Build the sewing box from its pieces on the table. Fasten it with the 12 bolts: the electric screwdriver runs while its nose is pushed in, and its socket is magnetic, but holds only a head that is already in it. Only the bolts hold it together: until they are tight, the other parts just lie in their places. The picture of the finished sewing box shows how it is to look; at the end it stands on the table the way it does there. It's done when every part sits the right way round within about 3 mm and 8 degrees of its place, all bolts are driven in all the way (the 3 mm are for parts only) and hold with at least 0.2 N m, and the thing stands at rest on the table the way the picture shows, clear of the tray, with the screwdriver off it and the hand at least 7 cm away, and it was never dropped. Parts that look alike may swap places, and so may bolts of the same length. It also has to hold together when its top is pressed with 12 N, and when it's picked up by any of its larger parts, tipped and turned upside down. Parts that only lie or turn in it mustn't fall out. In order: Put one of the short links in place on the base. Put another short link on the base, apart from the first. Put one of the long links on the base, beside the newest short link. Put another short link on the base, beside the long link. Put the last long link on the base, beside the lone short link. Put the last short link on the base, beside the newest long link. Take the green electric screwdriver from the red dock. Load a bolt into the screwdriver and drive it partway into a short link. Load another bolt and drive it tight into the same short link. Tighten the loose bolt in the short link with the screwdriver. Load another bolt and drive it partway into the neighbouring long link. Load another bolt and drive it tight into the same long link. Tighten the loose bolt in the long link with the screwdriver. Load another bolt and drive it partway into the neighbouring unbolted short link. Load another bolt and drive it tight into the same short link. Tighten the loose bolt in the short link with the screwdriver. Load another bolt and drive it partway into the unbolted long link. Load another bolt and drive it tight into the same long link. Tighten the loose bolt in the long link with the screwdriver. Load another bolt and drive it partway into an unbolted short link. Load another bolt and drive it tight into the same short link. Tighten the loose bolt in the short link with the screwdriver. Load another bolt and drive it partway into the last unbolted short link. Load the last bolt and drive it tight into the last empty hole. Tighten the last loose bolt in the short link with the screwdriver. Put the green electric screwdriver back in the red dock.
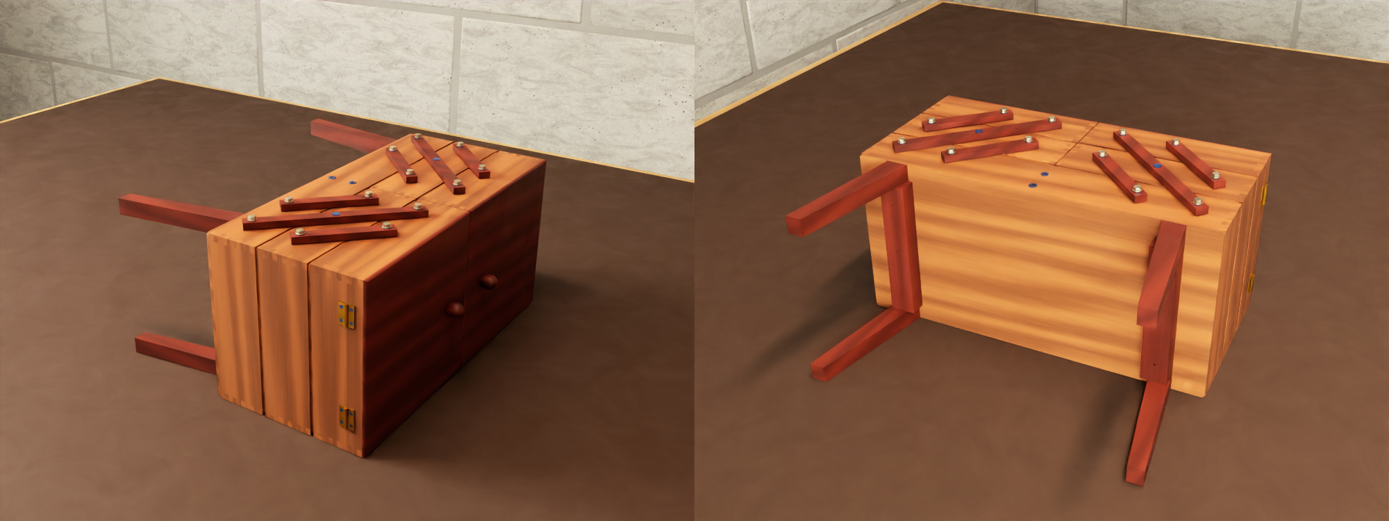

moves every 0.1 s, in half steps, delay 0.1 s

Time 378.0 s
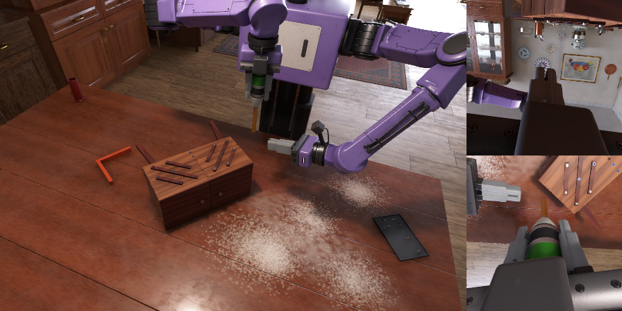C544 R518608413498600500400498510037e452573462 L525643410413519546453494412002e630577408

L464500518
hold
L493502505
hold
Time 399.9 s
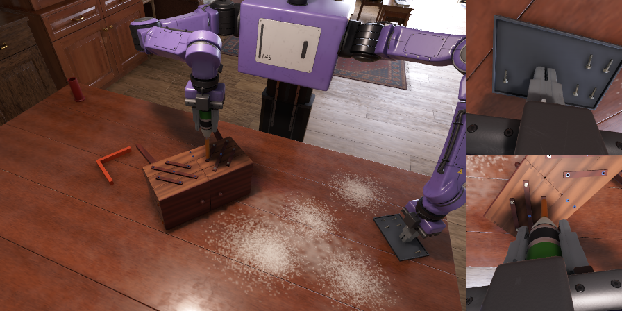C544 R484632408498600500400498510037e435595475 L637701369496600500476500597002e649578417

L500482500
L500480500
L500478500
L500480500
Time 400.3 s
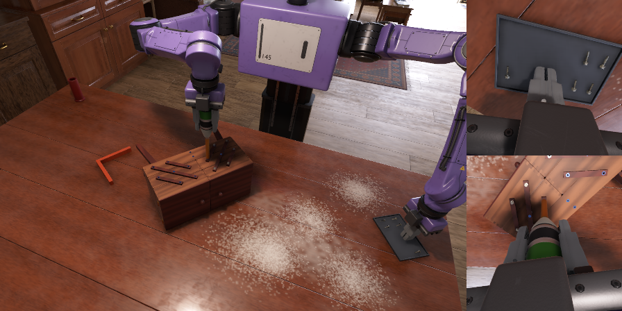C544 R484632409498600500400498510037e435595475 L637697369496600499476500597002e649576418

L498480500
L498482500
L498484500
L500488500
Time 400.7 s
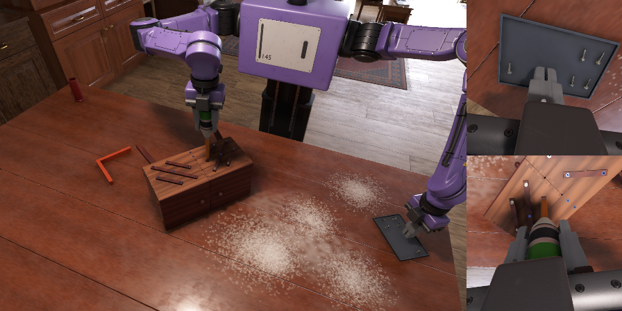C544 R484632409498600500400498510037e435595475 L637694369496600499476500597002e649574419

L500492500
L500494498
hold
hold
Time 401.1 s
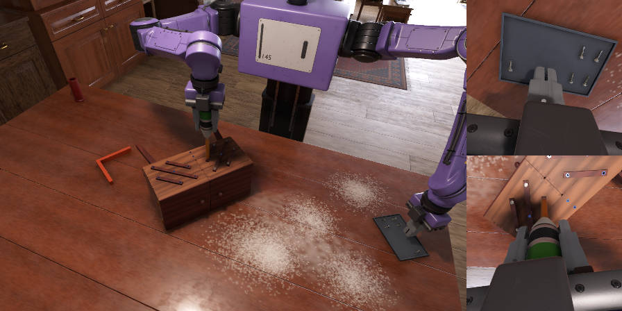C544 R484632409498600500400498510037e435595475 L637693369496600500476500597002e650573420

hold
L498500500
hold
hold
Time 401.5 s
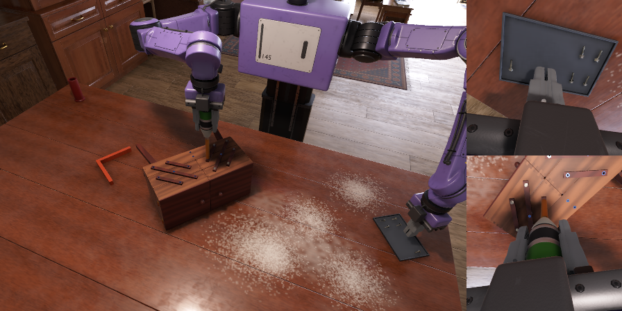C544 R484632409498600500400498510037e435595475 L637693369496600500476500597002e650573420

hold
hold
hold
hold
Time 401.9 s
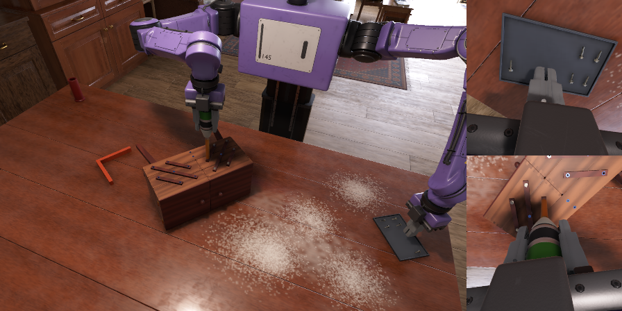C544 R484632409498600500400498510037e435595475 L637693369496600500476500597002e650573420

hold
hold
R500506498 L493494503502496502500
R500508498 L480484509503488507500
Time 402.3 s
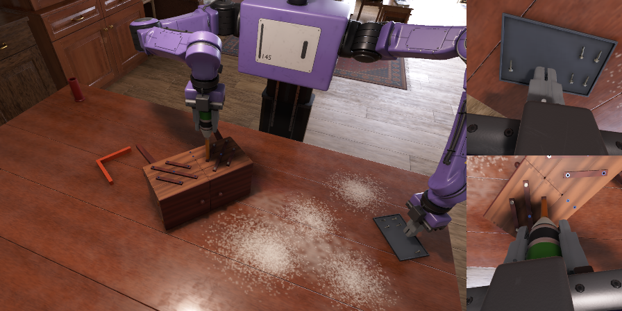C544 R484632408498600500400498510037e435595475 L637693369496600500476499597002e650573420

L461472515508476512500e508488514
R500508500 L439464524513464517500
R500508500 L421458531521452522500
L406454536526444527500
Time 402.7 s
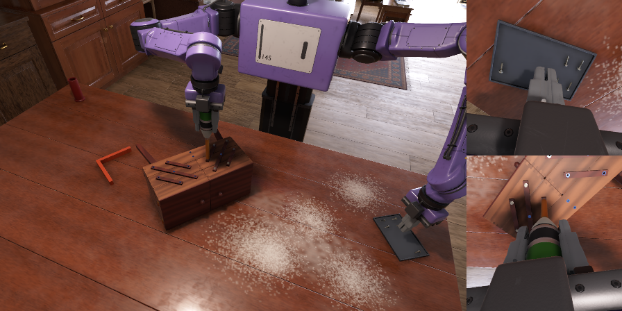C544 R484632408498600500400498510037e435595474 L629688372488599504460492591002e650570422

R500508500 L397452541532438528500
L393450542536436529500
R500510500 L391450544538436527500
L389448543542436526500
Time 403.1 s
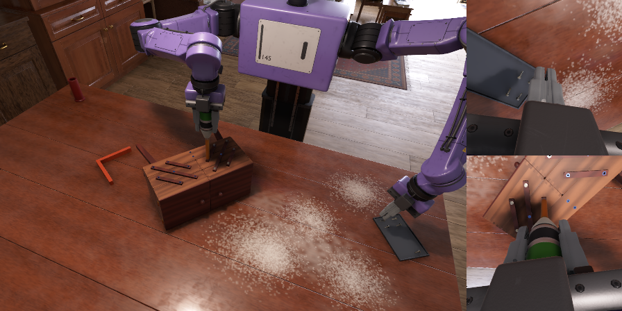C544 R484633408498600500400498510037e435595475 L612680379471595513435470570002e649567423

L388450545545438524500
L389450543549438523500
L389450543551440521500e494498497
L391450544553442520500
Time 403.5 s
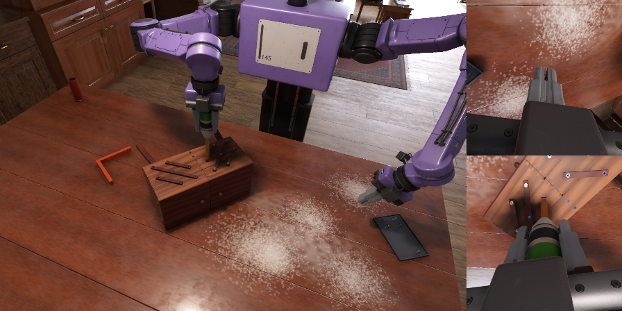C544 R484633409498600500400498510037e435595475 L594672385453586522422448534002e648565423

L391450544556446518500
L391450544558448516500
L391452544562450515500
L391452542565452513500
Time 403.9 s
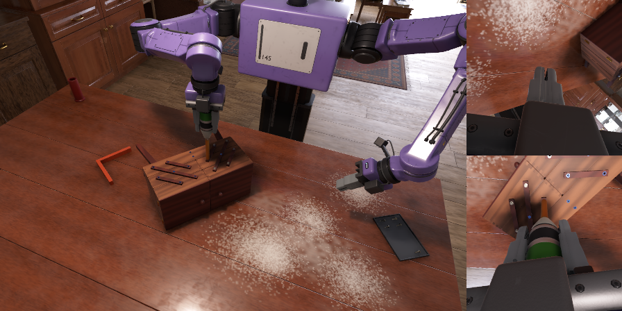C544 R484633409498600500400498510037e435595475 L576664392438572530423437493002e646565421

L393452542567454512500
L393450542567458510500
L393450542570460508500
L393452542572464508500
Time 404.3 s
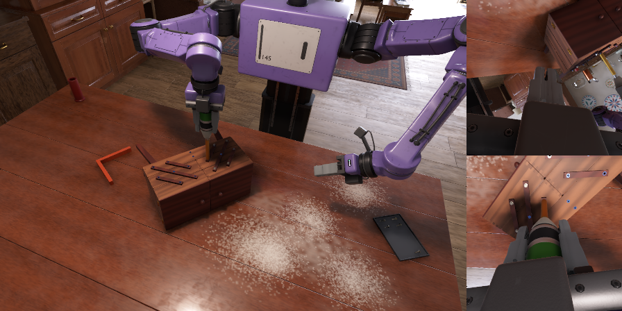C544 R484633408498600500400498510037e435595475 L559655398426556537433443453002e642566418

L395454543574468509500
L395456541576470507500
L400458539574474507500
L404462538572478505500
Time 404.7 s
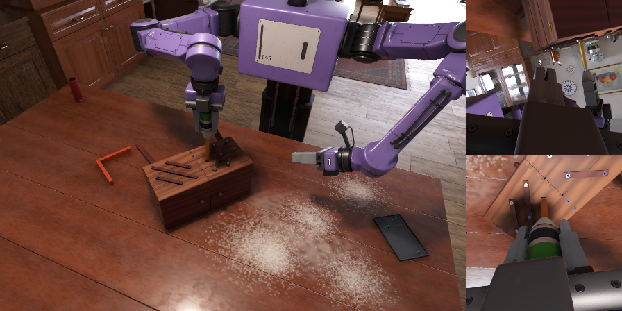C544 R484633408498600500400498510037e435595475 L544649403418539542444462427002e639569415

L415466534564482503500
L426472530556486504500
L441480522544490504500
L457490515534494502500
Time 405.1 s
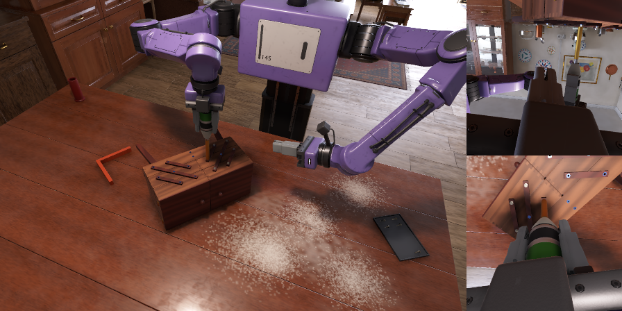C544 R484633408498600500400498509037e435596475 L531644408413522545452489413002e633574410

L472496509522496502500
hold
hold
hold
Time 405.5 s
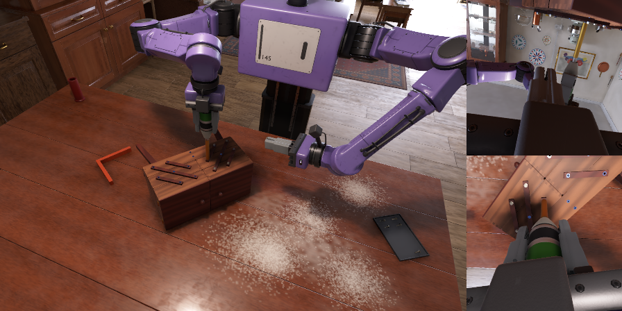C544 R484633408498600500400498510037e435595475 L526643409412515545454499411002e631577408

hold
hold
hold
hold
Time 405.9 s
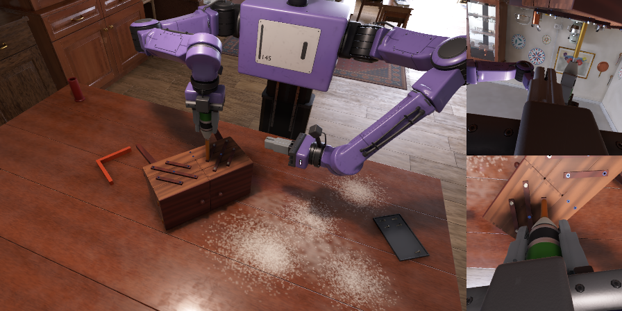C544 R484633408498600500400498510037e435595475 L526643409412515545454499411002e631577408

hold
R500504500
R500494500
R500482500
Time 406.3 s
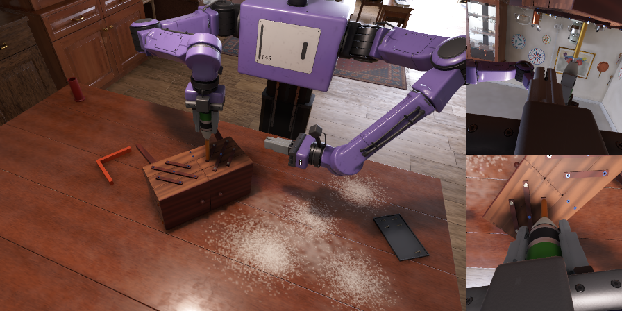C544 R484633408498600500400498510037e435595475 L526643409412515545454499411002e631577408

R500468498
R501454506
R508448526
R514454549e486474522
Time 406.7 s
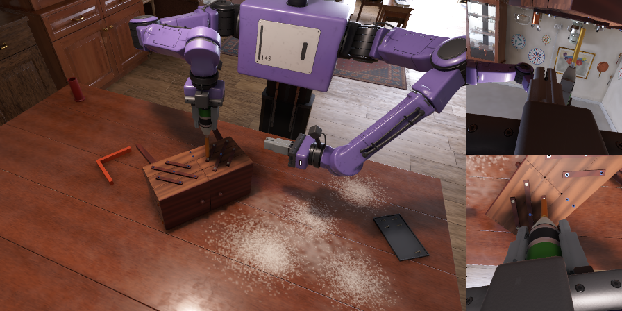C544 R484628409498600500400498510037e435593474 L526643409412515545454499411002e631577408

R519470568
R519488576
R516508570
R515520555
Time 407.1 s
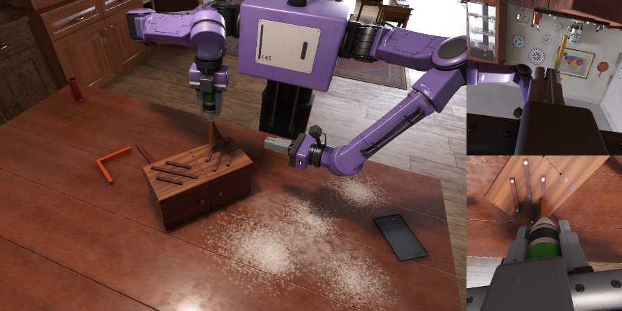C544 R487624420498600499400498510037e431589480 L526643409412515545454499411002e631577408

R510526534
R505524517e495518507
R503516507
hold
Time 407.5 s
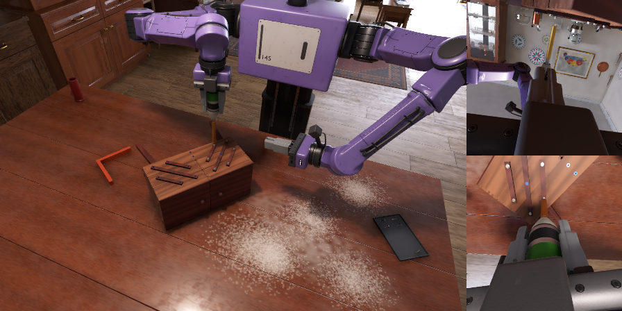C544 R488628424498600500400498510037e430590482 L526643409412515545454499411002e631577408

hold
hold
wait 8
R500500500
R500504498
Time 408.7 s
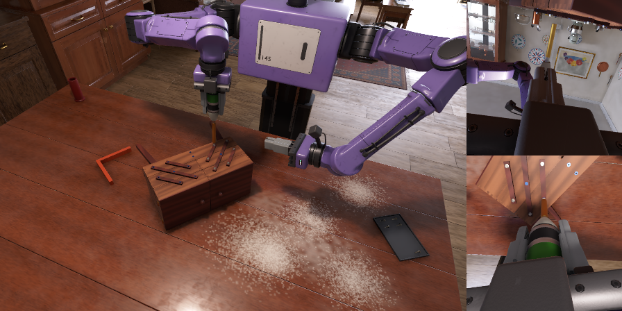C544 R488629424498600500400498510037e430591482 L526643409412515545454499411002e631578408

R500506498
R500506500
R500506500
R500508502
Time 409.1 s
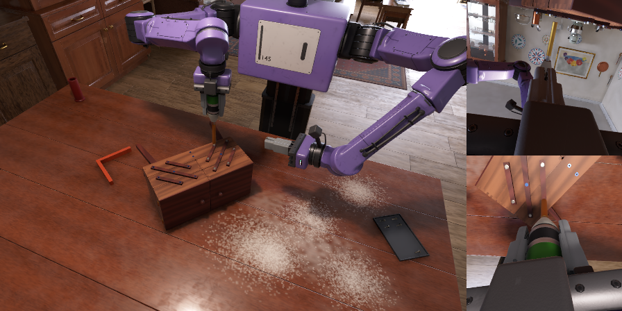C544 R488630424498600500400498510037e430592482 L526643409412515545454499411002e631578408

R500510502
R500510502
R500508500
R500508500
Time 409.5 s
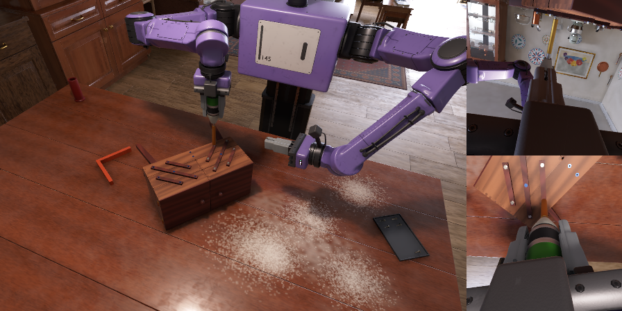C544 R488631424498600500400498510037e429593483 L526643409412515545454499411002e631577408

hold
R502506500
hold
R502504502
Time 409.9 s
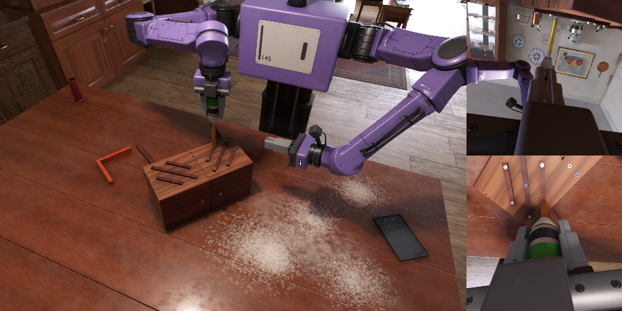C544 R488632424498600500401498510037e430593482 L526643409412515545454499411002e631578408

hold
R500504502
R500506500
R498510498
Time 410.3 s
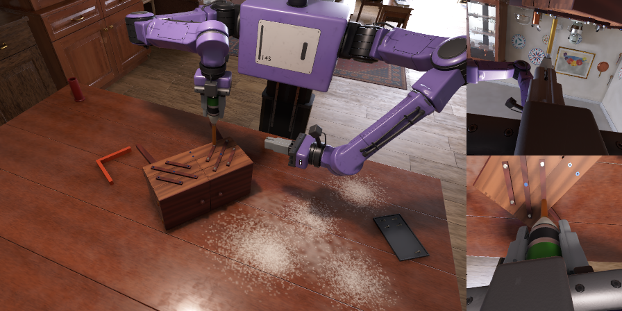C544 R488632424498600500400498510037e429593483 L526643409412515545454499411002e631578408

hold
R500510498
hold
R500508500
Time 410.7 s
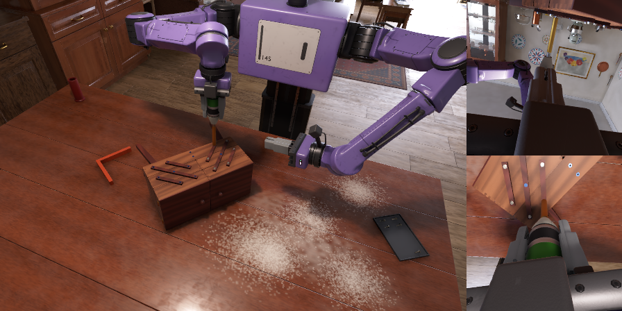C544 R488632424498600500400498510037e430593482 L526643409412515545454499411002e631578408

hold
hold
hold
hold
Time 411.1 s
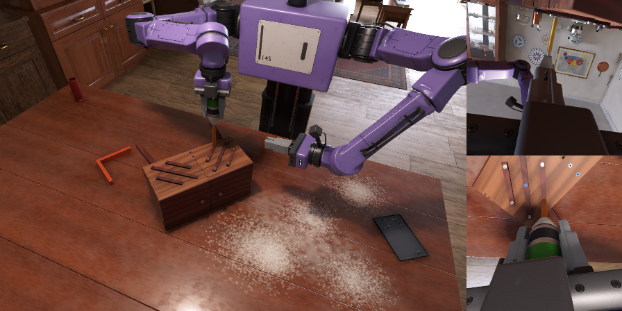C544 R488632424498600500400498510037e429593483 L526643409412515545454499411002e631578408

hold
R498508500
hold
hold
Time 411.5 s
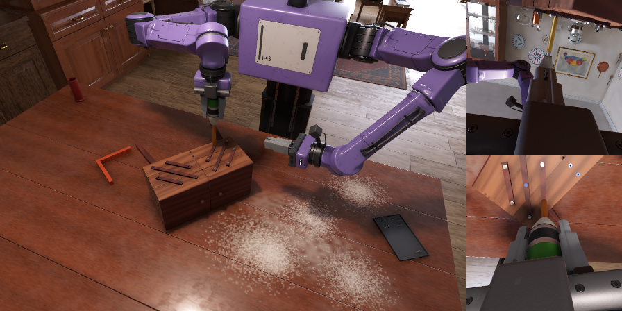C544 R488633424498600500400498510037e429593483 L526643409412515545454499411002e631578408

hold
R500506498
hold
hold
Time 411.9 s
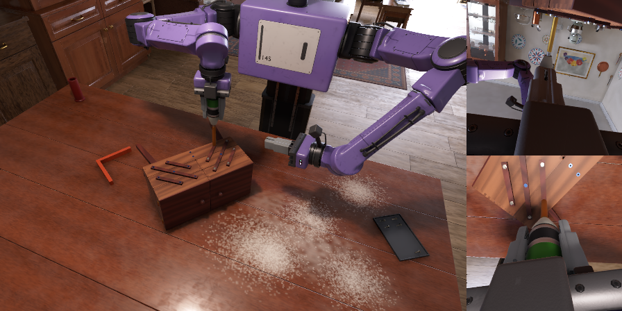C544 R488633424498600500400498510037e429593483 L526643409412515545454499411002e631578408

hold
hold
hold
hold
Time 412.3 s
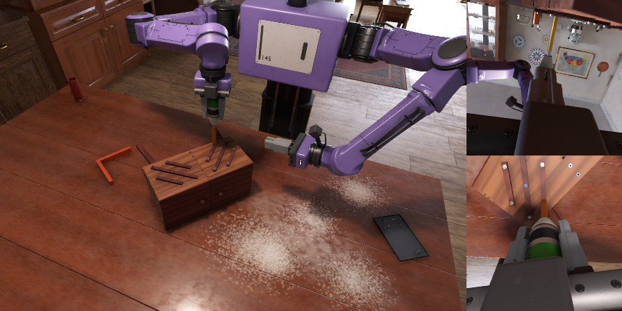C544 R488633424498600500400498510037e429593482 L526643409412515545454499411002e631578408

hold
hold
hold
hold
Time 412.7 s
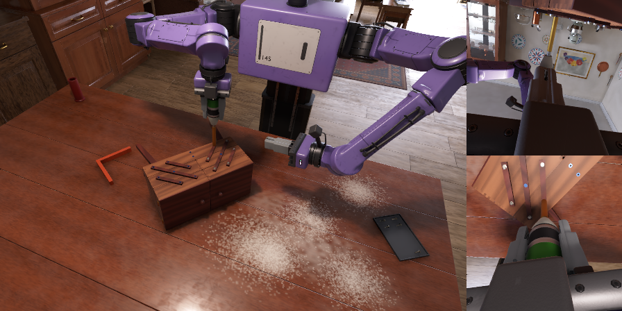C544 R488633424498600500400498510037e429593482 L526643409412515545454499411002e631578408

hold
hold
hold
hold
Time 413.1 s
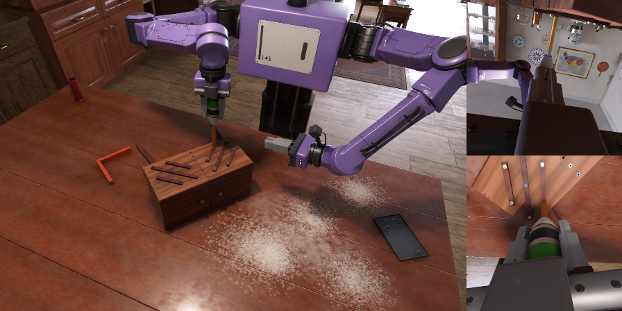C544 R488633424498600500400498510037e429593483 L526643409412515545454499411002e631578408

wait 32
R498498500 L494500501
R500488500 L487500506
R500474498e502490498 L478498510
R502458498 L475498516e485500493
R520442491e514468480 L475498516
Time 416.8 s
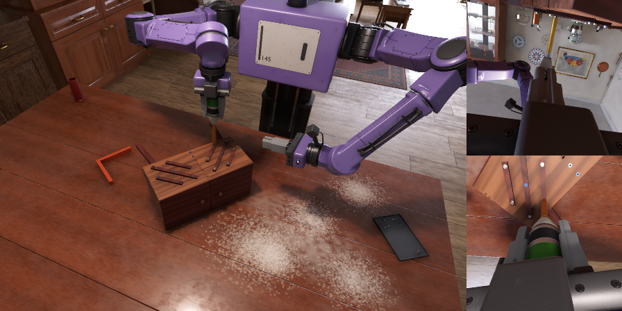C544 R488630424498600501400498510037e430592482 L523643410412515545454499411002e629578408

R546436484 L481498515500500500500
R574438474 L484502509
R591434465e561448429 L487502506
R600434463 L491502505
